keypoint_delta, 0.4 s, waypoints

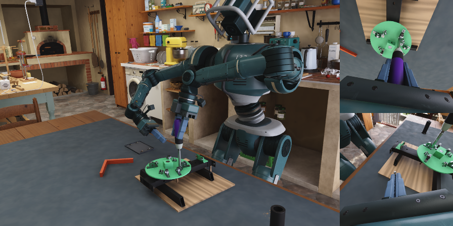R -54 472 1208, 69 54 -48, -37 -30 -88, 2. L 10 363 977, -31 94 -17, 48 0 -88, 29. Base. Camera 584, -1 28 96, 100 5 0

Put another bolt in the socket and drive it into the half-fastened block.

R546545448525426476522437486 L500508499486500527515500475 B500500500
